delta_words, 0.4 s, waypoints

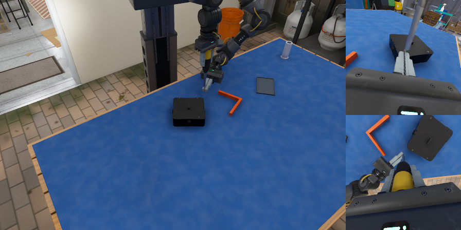R 139 627 986, 1 100 1, -78 1 -63, 36. L 147 790 995, -42 23 -88, -90 0 44, 2. Base. Camera 873, -1 70 72, 100 2 0

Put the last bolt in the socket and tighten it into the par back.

R right 1 down 9 near 6 tipaway 1 tipright 1 close 36 L right 0 close 2 B500500500
